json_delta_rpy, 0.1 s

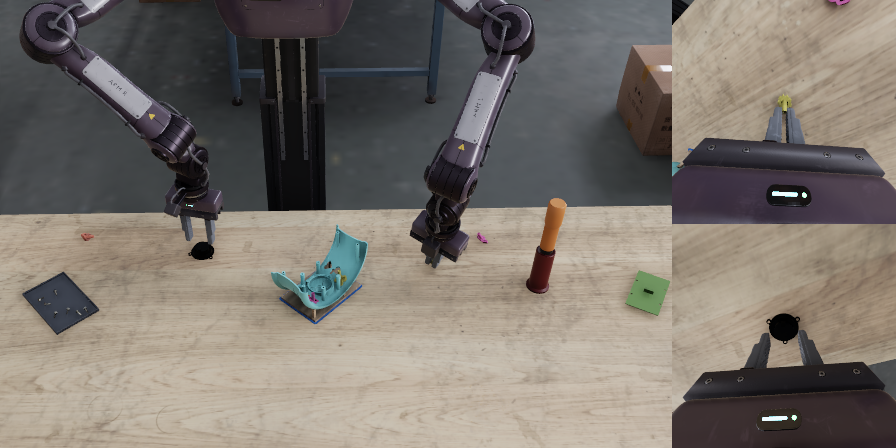R 322 -194 48, 1 0 -100, -24 -97 -1, 40. L 388 310 33, -26 -3 -97, 56 81 -17, 6. Base. Camera 1567 87 1176, -75 1 -66, 1 100 0

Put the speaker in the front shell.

{"left": {"position": {"x": 2.4, "y": -6.7, "z": 15.2}, "rotation": {"roll": -0.5, "pitch": -1.0, "yaw": -0.5}, "grip": 0.00}}
